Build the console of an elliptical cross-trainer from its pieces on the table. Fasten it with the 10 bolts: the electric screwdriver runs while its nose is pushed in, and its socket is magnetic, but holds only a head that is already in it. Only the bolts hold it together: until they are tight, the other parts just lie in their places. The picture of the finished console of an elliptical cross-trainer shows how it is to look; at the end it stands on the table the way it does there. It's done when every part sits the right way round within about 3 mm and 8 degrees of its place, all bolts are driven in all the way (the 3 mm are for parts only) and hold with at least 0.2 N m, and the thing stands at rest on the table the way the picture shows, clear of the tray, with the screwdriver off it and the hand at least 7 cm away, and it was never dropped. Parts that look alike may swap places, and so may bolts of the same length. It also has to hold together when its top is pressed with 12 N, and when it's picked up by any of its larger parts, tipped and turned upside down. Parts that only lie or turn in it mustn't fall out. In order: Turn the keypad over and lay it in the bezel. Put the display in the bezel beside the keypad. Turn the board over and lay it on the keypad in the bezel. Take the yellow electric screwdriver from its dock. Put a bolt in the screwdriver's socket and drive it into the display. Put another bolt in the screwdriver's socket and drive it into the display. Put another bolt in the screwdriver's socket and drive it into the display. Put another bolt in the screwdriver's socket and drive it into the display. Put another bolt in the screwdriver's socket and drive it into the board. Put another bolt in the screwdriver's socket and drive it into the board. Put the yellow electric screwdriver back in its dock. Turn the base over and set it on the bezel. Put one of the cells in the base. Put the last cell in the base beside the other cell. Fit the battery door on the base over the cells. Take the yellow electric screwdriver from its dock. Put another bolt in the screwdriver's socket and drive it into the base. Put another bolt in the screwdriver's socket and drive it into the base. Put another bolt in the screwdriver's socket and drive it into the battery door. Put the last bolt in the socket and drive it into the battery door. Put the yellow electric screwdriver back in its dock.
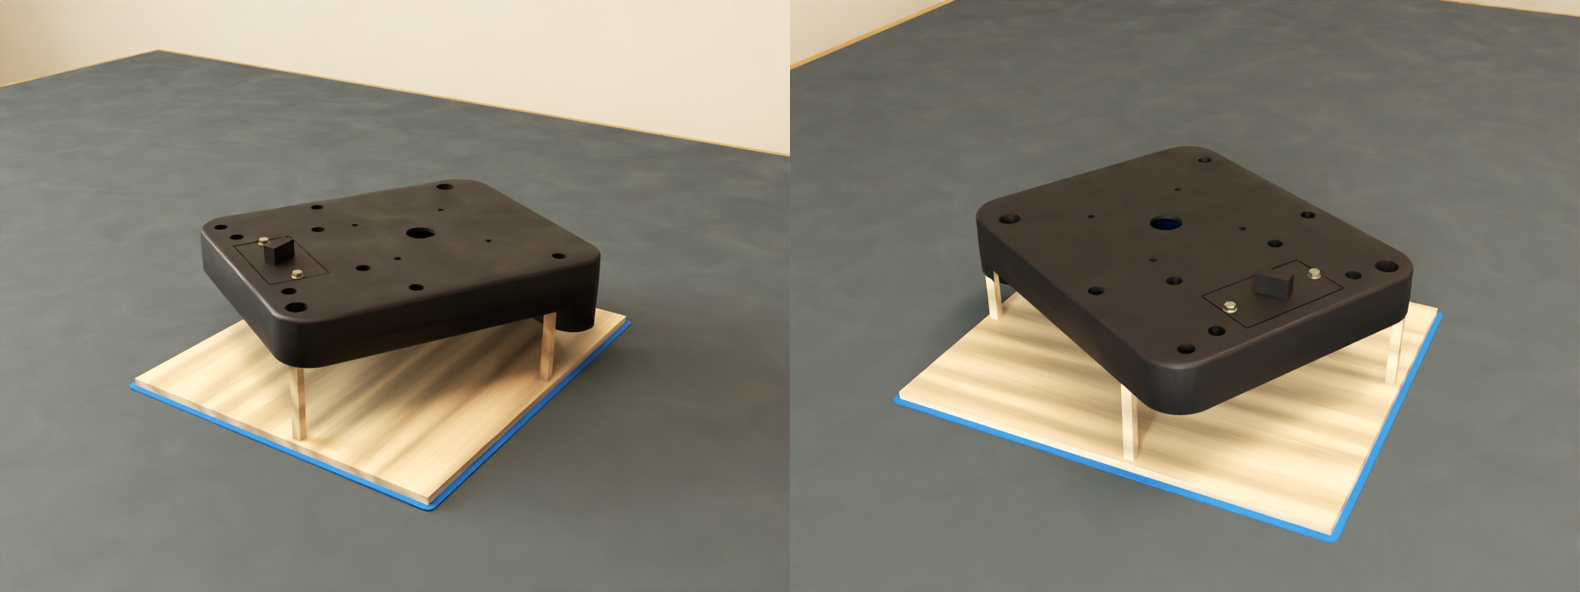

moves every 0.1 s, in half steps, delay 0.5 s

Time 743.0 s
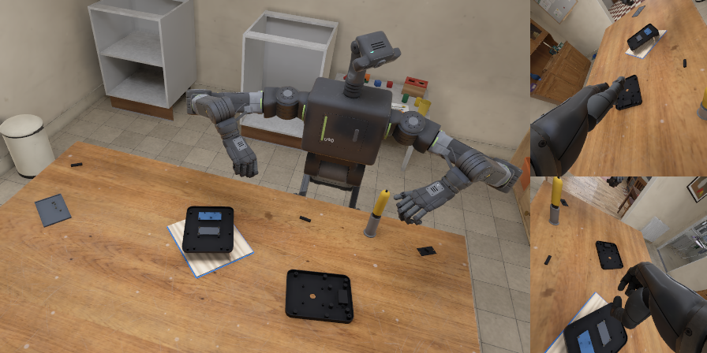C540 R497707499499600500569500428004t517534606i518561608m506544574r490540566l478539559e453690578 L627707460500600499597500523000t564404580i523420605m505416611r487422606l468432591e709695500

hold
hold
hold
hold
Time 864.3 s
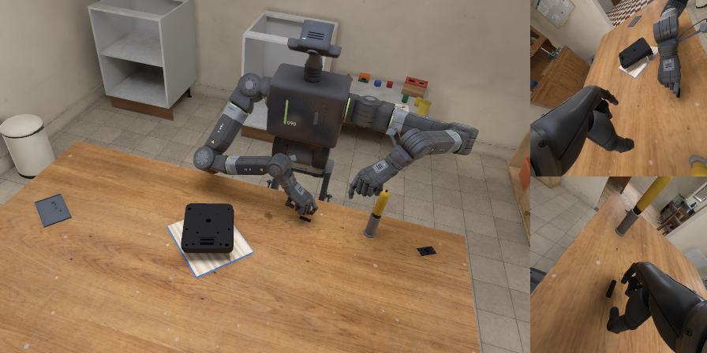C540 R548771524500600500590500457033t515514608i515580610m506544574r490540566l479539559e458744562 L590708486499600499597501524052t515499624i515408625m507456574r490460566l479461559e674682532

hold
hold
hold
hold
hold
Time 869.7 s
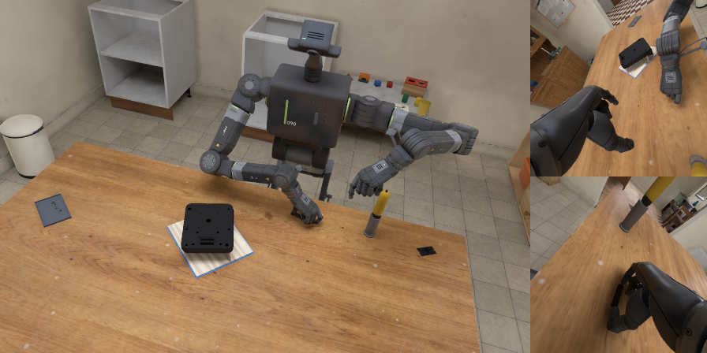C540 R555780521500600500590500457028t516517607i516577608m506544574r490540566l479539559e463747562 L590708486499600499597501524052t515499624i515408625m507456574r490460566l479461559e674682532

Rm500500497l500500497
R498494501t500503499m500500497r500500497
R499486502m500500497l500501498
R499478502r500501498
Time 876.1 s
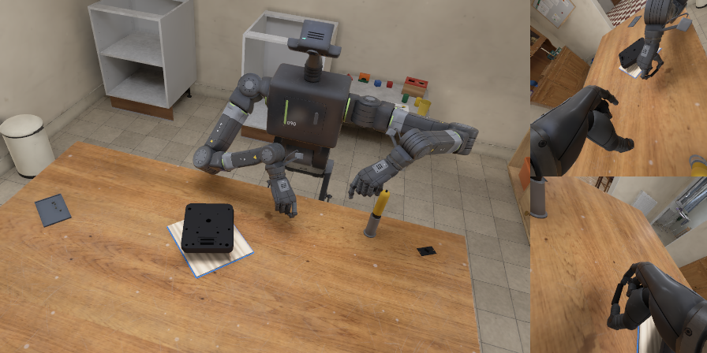C540 R530755507502600499537498407025t516519607i516575608m506544567r490541560l478540555e457744562 L590708486499600499597501524052t515499624i515408625m507456574r490460566l479461559e674682532

R449484475500542500500
R449486475500542500500
R449488475500542500500
R451488475500542500500
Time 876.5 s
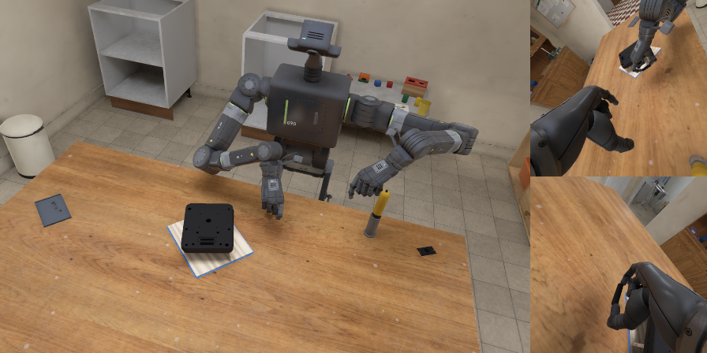C540 R521752502502600498509498400025t516519607i516575608m506544567r490541560l478540555e458743561 L590708486499600499597501524052t515499624i515408625m507456574r490460566l479461559e674682532

R451488475500542500500e502490485
R451490475498542501500
R450490473498542501500
R450492473500542500500
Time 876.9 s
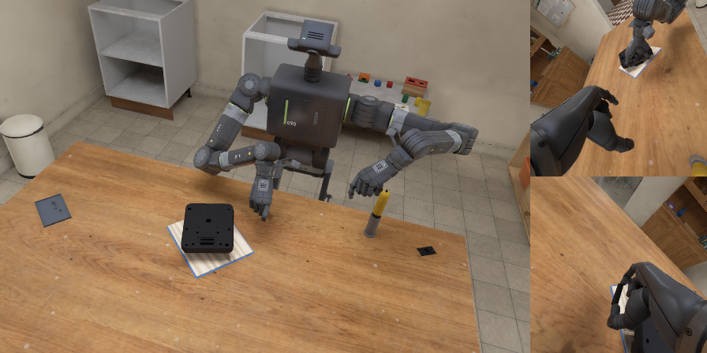C540 R511749497502600498481498402025t516519607i516575608m506544567r490541560l478540555e459743559 L590708486499600499597501524052t515499624i515408625m507456574r490460566l479461559e674682532

R450492473500542500500e493476477
R450494473500542500500e462444471
R448494473498542501500e442418467
R447494474499542498500e443412469
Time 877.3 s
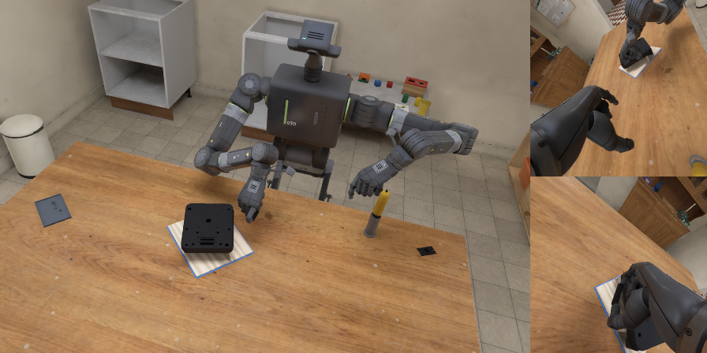C540 R502747491501600497454498411025t516519607i516575608m506544567r490541560l478540555e459741557 L590708486499600499597501524052t515499624i515408625m507456574r490460566l479461559e674681532

R447496476499542498500e457420473
R449496475499542498500e472432475
R451498475500542500500e483442478
R449502475500542500500e492454479
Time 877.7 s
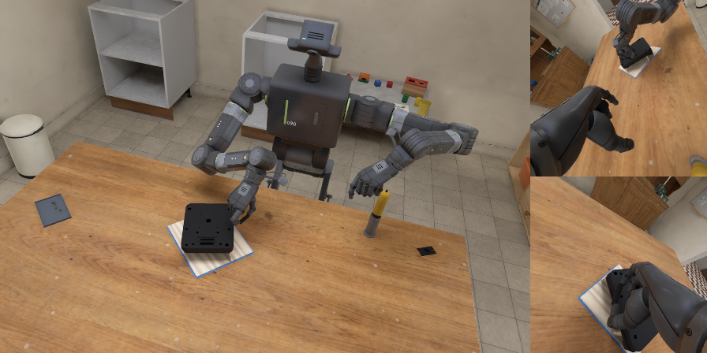C540 R493746485500600497431498427025t516519607i516575608m506544567r490541560l478540555e454732552 L590708485499600499597501524052t515499624i515408625m507456574r490460566l479461559e674681532

R449502475499542498500e497460482
R448504473499542498500e501468483
R450506473498540499500
R453510474500538500500e514484483
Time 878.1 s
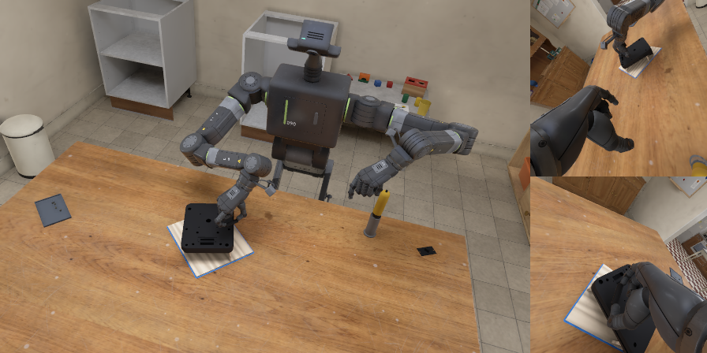C540 R483746480500600496414498449025t516519607i516575608m506544567r490541560l478540555e448718547 L590708485499600499597501524052t515499624i515408625m507456574r490460566l479461559e674682532

R458518479500534500500
R466530485500528500500
R477538492498518501500
R487536498498510501500
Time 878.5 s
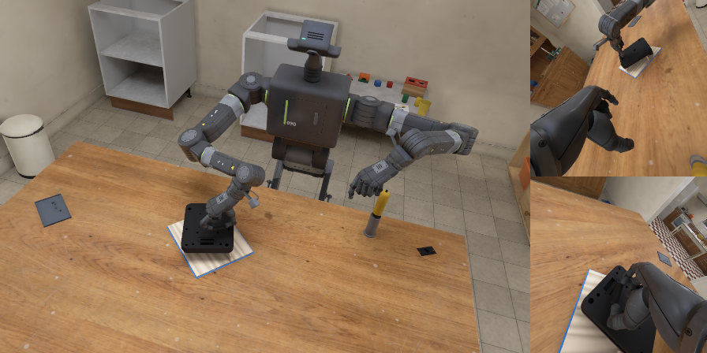C540 R473747474500600496403499475025t516519607i516575608m506544567r490541560l478540555e448712543 L590708485499600499597501524052t515499624i515408625m507456574r490460566l479461559e674682532

R496524501
hold
R499502502
hold
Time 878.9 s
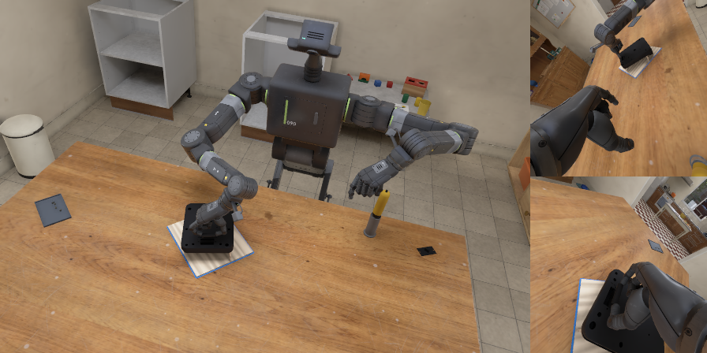C540 R467753471499600496400499494025t516519607i516575608m506544567r490541560l478540555e451712541 L590708485499600499597501524052t515499624i515408625m507456574r490460566l479461559e674681532

hold
hold
hold
hold
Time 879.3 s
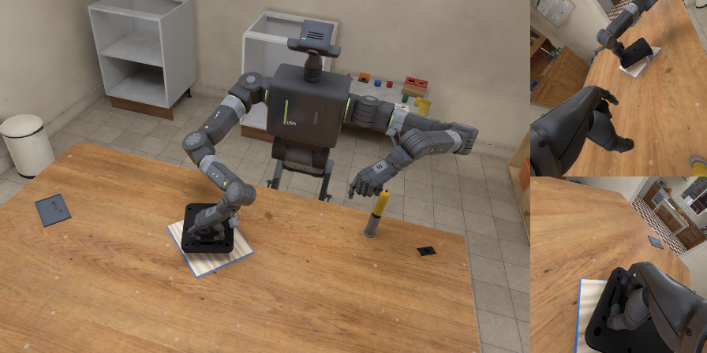C540 R466756471499600496400499496025t516519607i516575608m506544567r490541560l478540555e452714542 L590708485499600499597501524052t515499624i515408625m507456574r490460566l479461559e674681532

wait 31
R499502504
R498508507499502498500
R498512507
R499510504
hold
R501500502
Rt501503499
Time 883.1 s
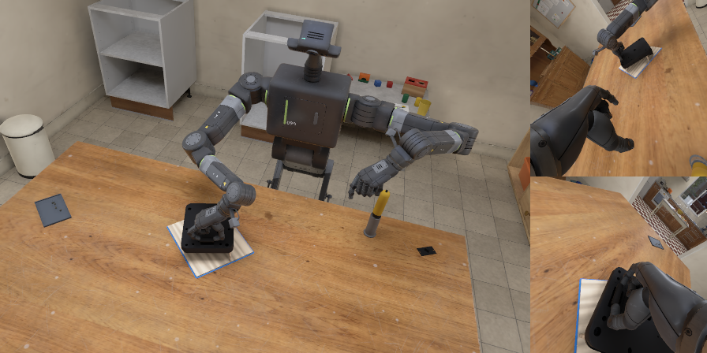C540 R466757471499600496400499496025t516519607i516575608m506544567r490541560l478540555e451715542 L590708485499600499597501524052t515499624i515408625m507456574r490460566l479461559e674681532

hold
hold
hold
hold
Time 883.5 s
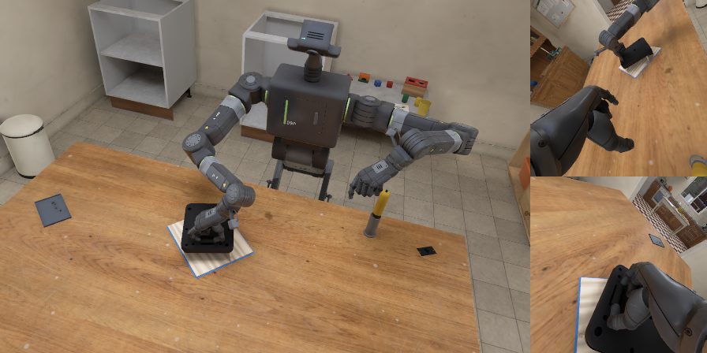C540 R466759471500600496400500497025t516519607i516575608m506544567r490541560l478540555e452715542 L590708485499600499597501524052t515499624i515408625m507456574r490460566l479461559e674681532

hold
hold
hold
hold
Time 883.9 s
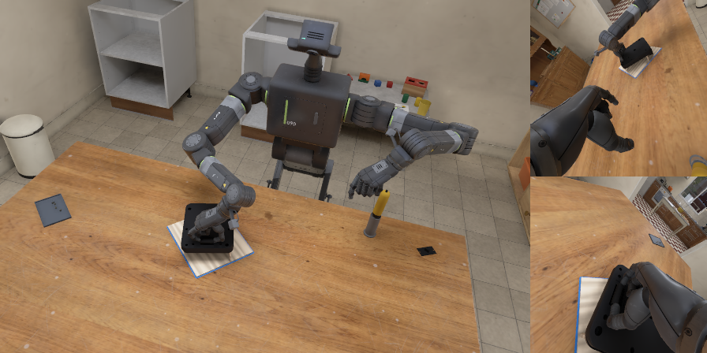C540 R466759471500600496400500497025t517519606i516575608m506544567r490541560l478540555e452715542 L590708485499600499597501524052t515499624i515408625m507456574r490460566l479461559e674681532

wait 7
Rt499502500
hold
hold
Rt500502499
hold
hold
hold
hold
hold
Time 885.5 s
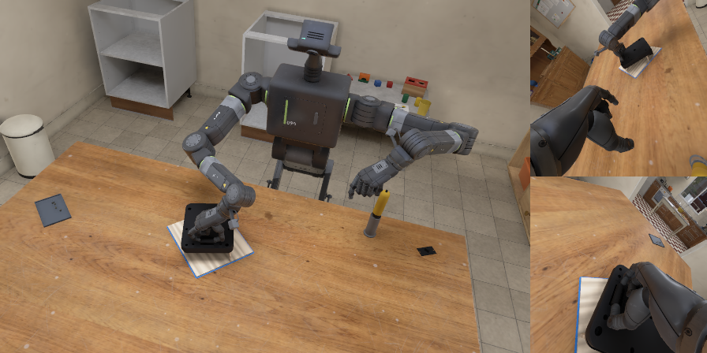C540 R466759471500600496400500497025t516519607i516575608m506544567r490541560l478540555e452715542 L590708485499600499597501524052t515499624i515408625m507456574r490460566l479461559e674681532

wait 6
R499500502
R499502502500498500500
R497506503500496500500
R497508503500496500500
R499508502
R499508502
R499508502
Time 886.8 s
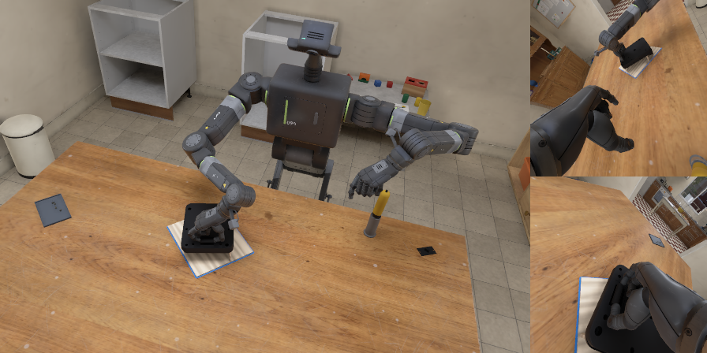C540 R466759471500600496400500497025t516520606i516575608m506544567r490541560l478540555e452716543 L590708485499600499597501524052t515499624i515408625m507456574r490460566l479461559e674681532

R499508502
R499498502
Ri500497500
hold
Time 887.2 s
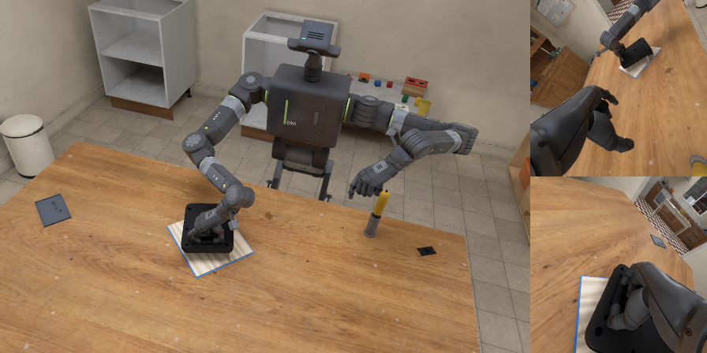C540 R466761471500600496400499495025t516520606i516575608m506544567r490541560l478540555e451716543 L590708485499600499597501524052t515499624i515408625m507456574r490460566l479461559e674681532

R499498502
hold
hold
hold
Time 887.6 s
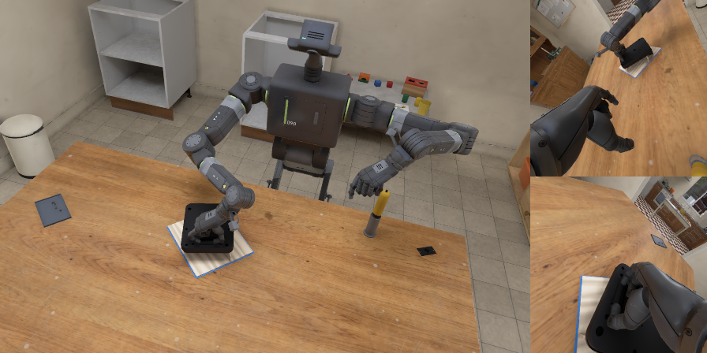C540 R466761471500600496400500495025t516520606i516575608m506544567r490541560l478540555e451716543 L590708486499600499597501524052t515499624i515408625m507456574r490460566l479461559e674681532

R499498502
R499496502
R499494502t500501500i500499500
Rt500499500i500500499
Ri500501500
Rt500499500i500501500
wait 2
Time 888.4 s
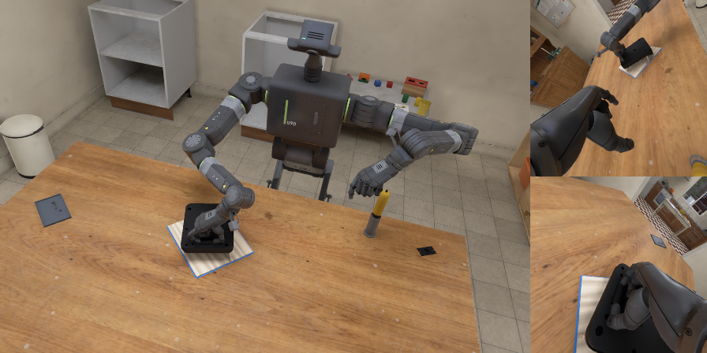C540 R466761471500600496400499495025t516520606i516575608m506544567r490541560l478540555e451716543 L590708485499600499597501524052t515499624i515408625m507456574r490460566l479461559e674681532

hold
hold
hold
hold
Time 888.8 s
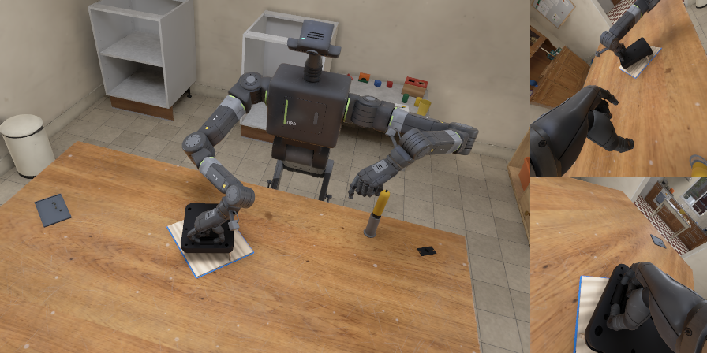C540 R466760471500600496400499495027t516518606i516576608m506544567r490541560l478540555e451716543 L590708485499600499597501524052t515499624i515408625m507456574r490460566l479461559e674681532

Rt500499500i500501500
Rt500498501i500502500m500500503r500500502l500500502
Rm500500505r500499504
Rt500498501m500500505r500499505
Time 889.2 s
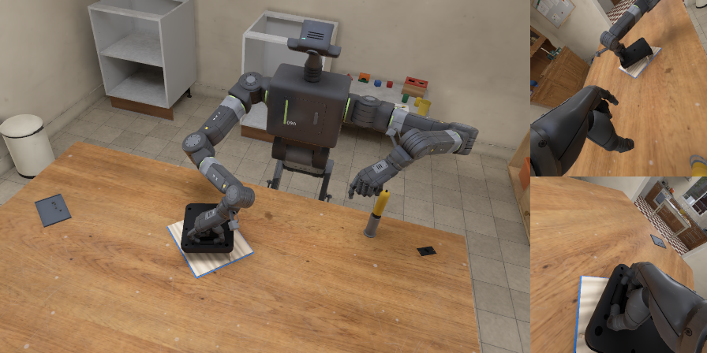C540 R466760471500600496400499495027t516518606i516577608m506544567r490541560l478540555e451716543 L590708485499600499597501524052t515499624i515408625m507456574r490460566l479461559e674681532

Rm500500504r500499503l500500502
Rr500500502
hold
R499492502
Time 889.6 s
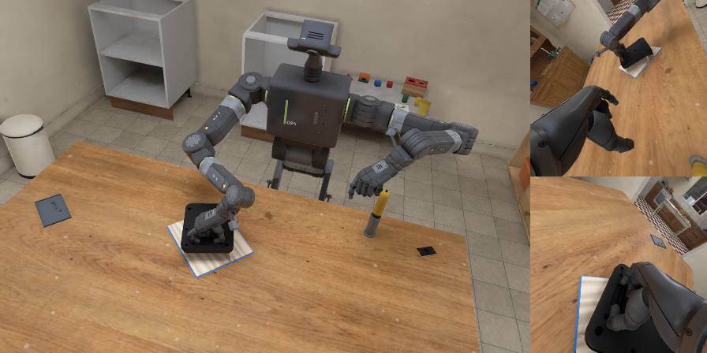C540 R466760471500600496400499495029t516517607i516578608m506544569r490541561l478540556e451716543 L590708485499600499597501524052t515499624i515408625m507456574r490460566l479461559e674681532

R499482502l501499501
R499468502
R499456502500498500500
R498448507503494495500
R495446512507486490500l500500501e476466503
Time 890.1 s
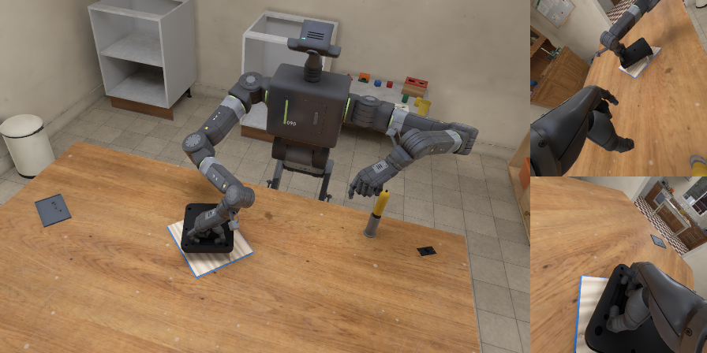C540 R466760471500600496400499495031t516516607i516578608m506544574r490540566l478540558e451716543 L590708485499600499597501524052t515499624i515408625m507456574r490460566l479461559e674681532

R493454519512480484500e465458510
R494462523513474482500e460454514
R495470526515472481500e459456518
R493472527517470478500e461458522
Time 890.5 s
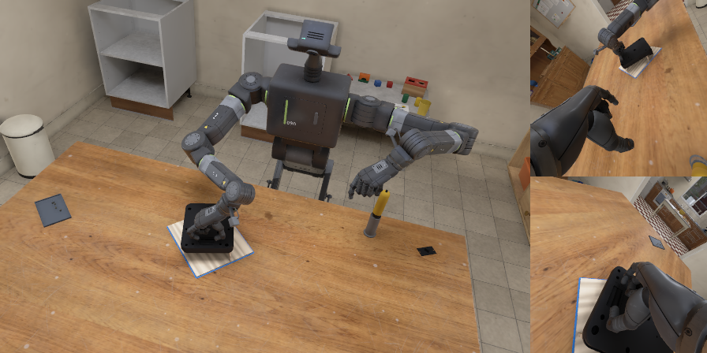C540 R466754471500600496400500494031t516516607i516578608m506544574r490540566l479539559e450713543 L590708485499600499597501524052t515499624i515408625m507456574r490460566l479461559e674681532

R493474527515468479500e462460526
R492476529512466478500e461462530
R492476529510466478500e461462532
R492476529508466479500
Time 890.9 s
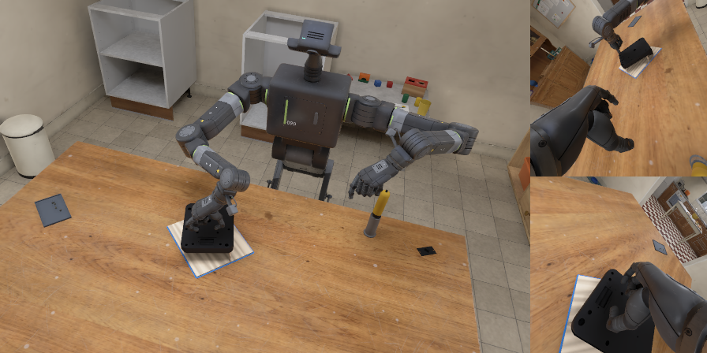C540 R466746475510599504403511480031t516516607i516578608m506544574r490540566l478539560e443705545 L590708485499600499597501524052t515499624i515408625m507456574r490460566l479461559e674682532

R493476527507466481500
R496478528505464482500
R496476528503464482500
R496476528501464483500
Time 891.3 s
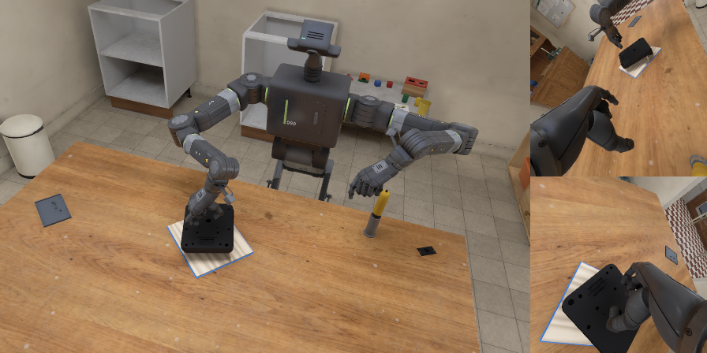C540 R465741481521596517411526462031t516516607i516578608m506544574r490540566l478539560e435698551 L590708485499600499597501524052t515499624i515408625m507456574r490460566l479461559e674681532

R496472528499462484500
R496474530497462484500e475490536
R495472533496462485500
R495474533494462485500
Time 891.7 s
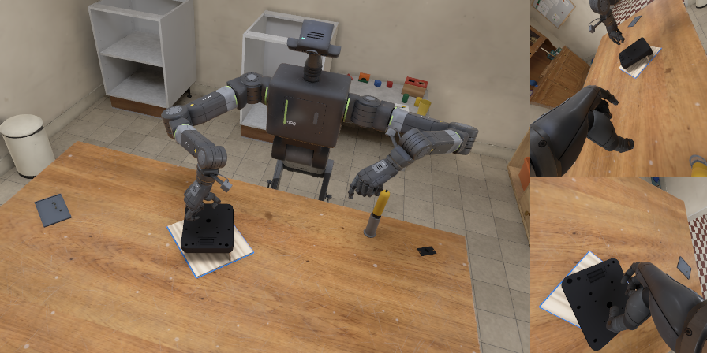C540 R464737486528592527427539444031t516516607i516578608m506544574r490540566l478539560e430696557 L590708485499600499597501524052t515499624i515408625m507456574r490460566l479461559e674681532

R497474532494462487500
R497474532492462488500
R497474532491462490500
R495474533489462491500
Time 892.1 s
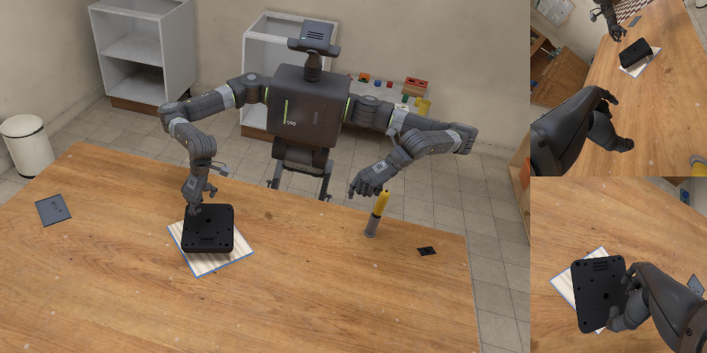C540 R464732492530589534447545428031t516516607i516578608m506544574r490540566l478539560e426694563 L590708485499600499597501524052t515499624i515408625m507456574r490460566l479461559e674681532

R497474532487462491500
R497472532486464494500
R499472532484464494500
R497472532484464496500
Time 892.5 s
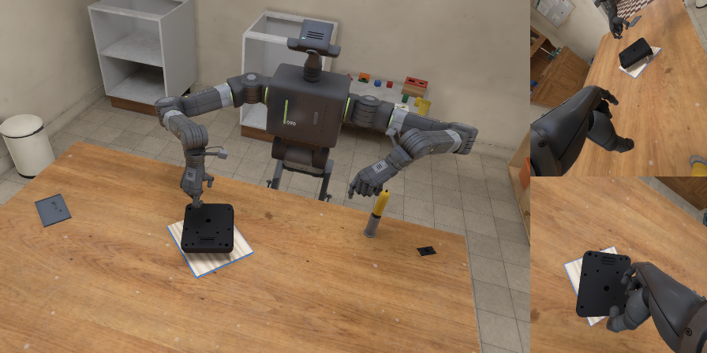C540 R463727498528589537472545415031t516516607i516578608m506544574r490540566l478539560e422694571 L589708485499600499597501524052t515499624i515408625m507456574r490460566l479461559e674681532

R497474532484464496500
R499474534482464497500
R499474534481464499500
R500474535481464499500
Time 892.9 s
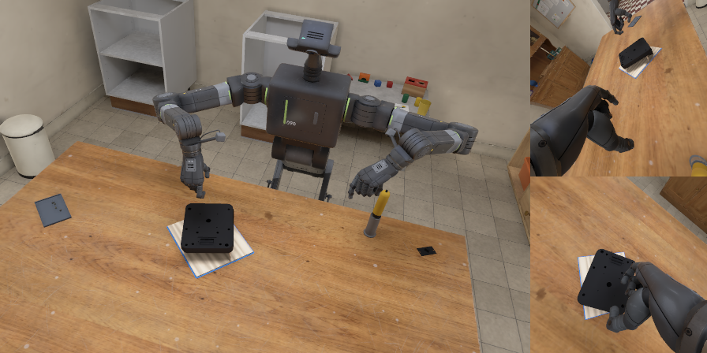C540 R462723504523591535496537407031t516516607i516578608m506544574r490540566l478539560e419694578 L589708486499600499597501524052t515499624i515408625m507456574r490460566l479461559e674681532

R499476534482464501500
R499476534480464502500
R501476533478466504500
R499476534478466504500
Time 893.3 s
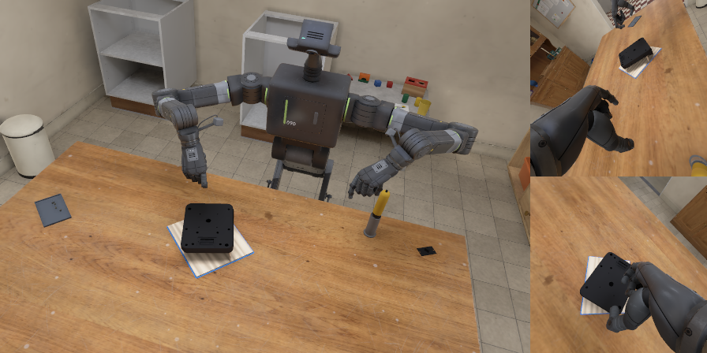C540 R462718510517594530520526406031t516516607i516578608m506544574r490540566l478539560e417693586 L589708486499600499597501524052t515499624i515408625m507456574r490460566l479461559e674681532

R499476532480466504500
R498476530481468506500
R499478525483474505500
R498482521487478504500
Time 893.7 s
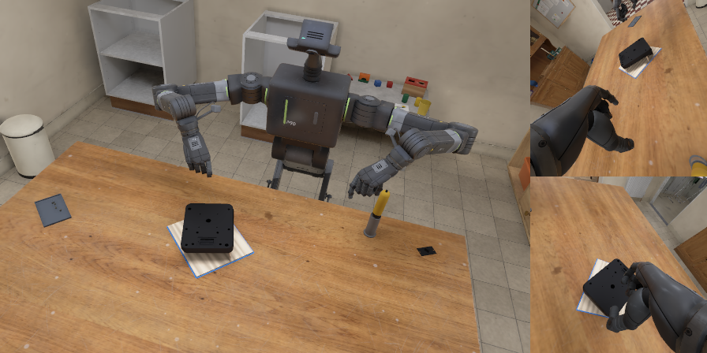C540 R461713516509598520542514410031t516516607i516578608m506544574r490540566l478539560e415692593 L589708486499600499597501524052t515499624i515408625m507456574r490460566l479461559e674681532

R498486515490484503500
R499490511492488502500
R500492506494492502500
hold
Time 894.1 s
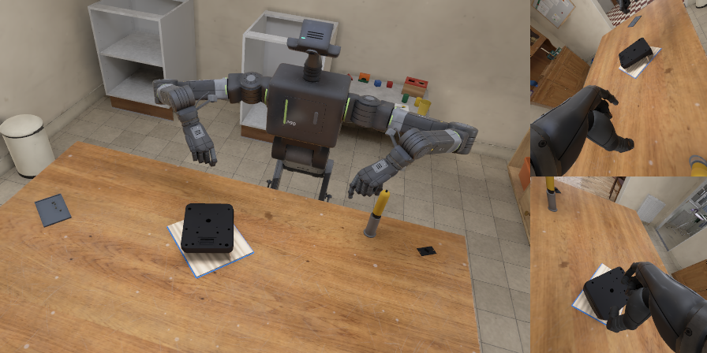C540 R461709521502600507560504420031t516516607i516578608m506544574r490540566l478539560e414690601 L589708486499600499597501524052t515499624i515408625m507456574r490460566l479461559e674681532

hold
hold
hold
hold
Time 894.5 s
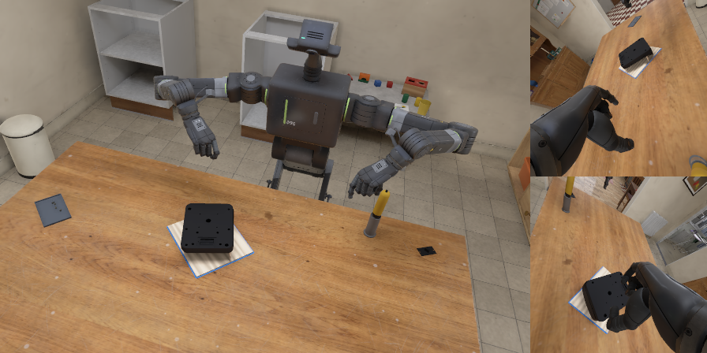C540 R460707524500600500568500427031t516516607i516578608m506544574r490540566l478539560e414690604 L589708486499600499597501524052t515499624i515408625m507456574r490460566l479461559e674681532

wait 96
B500498500
B500490500
B500476500
B501461500
B501450499
B501444499
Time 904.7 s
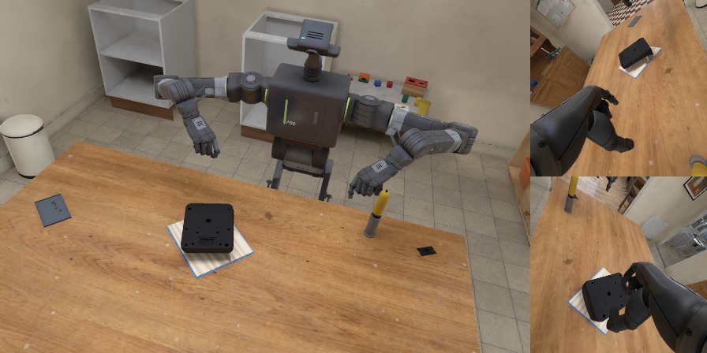C540 R460707524500600500569500428031t516516607i516578608m506544574r490540566l478539560e414690604 L589708486499600499597501524052t515499624i515408625m507456574r490460566l479461559e674681532

B500445499
B500450500
B500460500
B501474500
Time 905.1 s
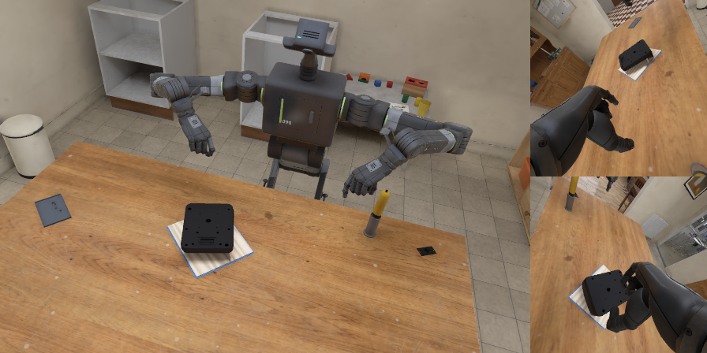C540 R450706527499600500569500428031t516516607i516578608m506544574r490540566l478539560e400689609 L580708489499600499597501524052t515499624i515408625m507456574r490460566l479461559e660681535

B501488500
hold
hold
hold
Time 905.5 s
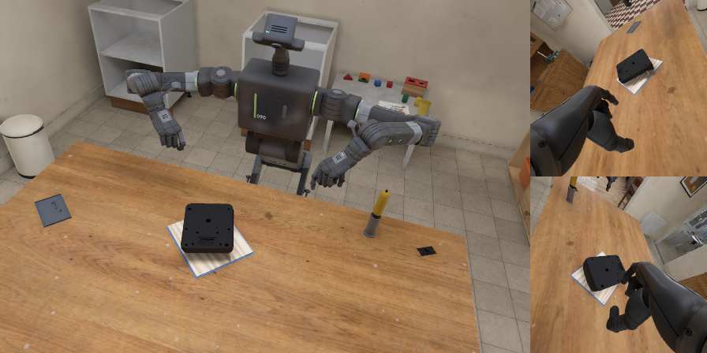C540 R427707534500600500569499428031t516516607i516578608m506544574r490540566l478539560e380690614 L556708495500600499597500524052t515499624i515408625m507456574r490460566l479461559e640681541

hold
hold
hold
hold
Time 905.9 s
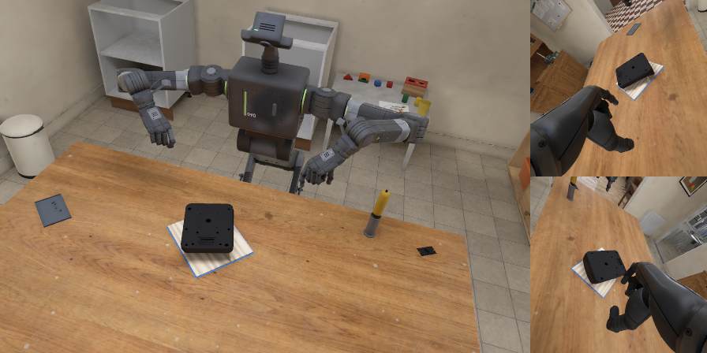C540 R423707534500600500569500428031t516516607i516578608m506544574r490540566l478539560e377690614 L553708496499600499597501524052t515499624i515408625m507456574r490460566l479461559e638682542

hold
hold
hold
hold
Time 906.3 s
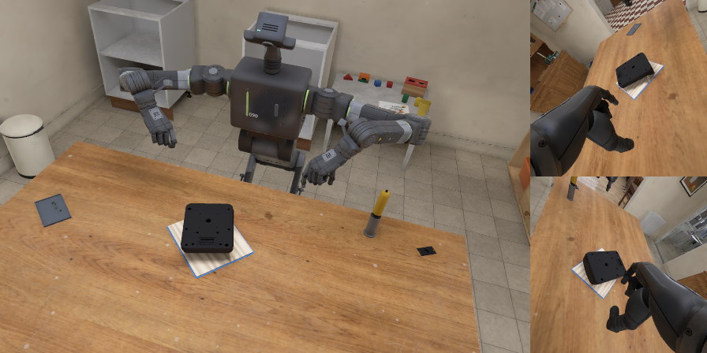C540 R423707535500600500569500428031t516516607i516578608m506544574r490540566l478539560e377690615 L552708496499600499597501524052t515499624i515408625m507456574r490460566l479461559e637681542

hold
E509498
E533493
E567487
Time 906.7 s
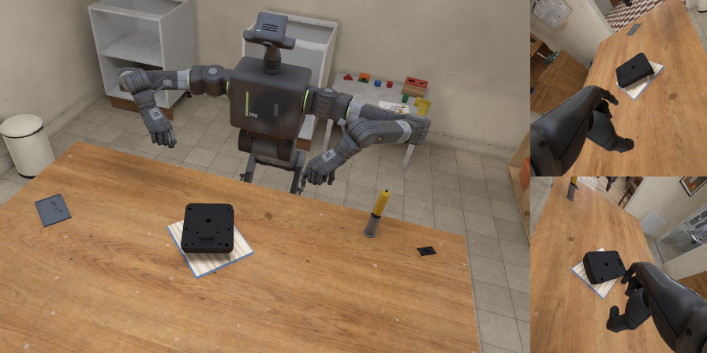C540 R423707535500600500569500428031t516516607i516578608m506544574r490540566l478539560e377690615 L552708496499600499597501524052t515499624i515408625m507456574r490460566l479461559e637681542

E601481
E623476
E631475
E621477
E596482
E560488
